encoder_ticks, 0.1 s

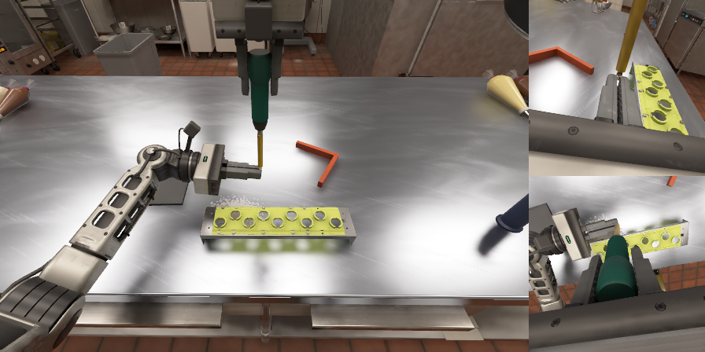R joints 112 5 -92 64 -70 99 -120, 487 8 288, 2 1 -100, 0 -100 -1, 34. L joints 30 18 -24 78 -73 73 -77, 485 19 99, 0 -99 -12, -100 0 0, 2. Torso joints 334. Base. Head 0 45. Camera 122 0 449, 71 0 -71, 0 -100 0
3328,2109,1002,2780,1246,3172,685,34,2394,2257,1776,2937,1217,2882,1170,2,334,0,0,2048,2049,2559

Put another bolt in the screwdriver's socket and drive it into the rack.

3325,2110,1001,2786,1243,3168,688,25,2395,2257,1776,2938,1217,2881,1172,5,334,0,0,2048,2049,2558
